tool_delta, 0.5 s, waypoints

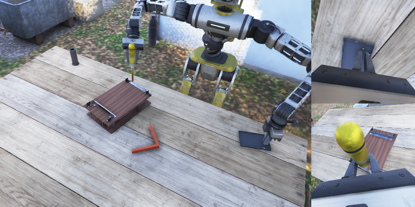R -84 694 1017, -1 61 -79, -100 0 2, 33. L 590 886 675, 1 100 0, -14 0 -99, 8. Base. Camera 921, 4 70 71, 100 -6 0

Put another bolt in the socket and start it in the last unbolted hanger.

R495501503500500500490 L500500500500500500501 B500500500
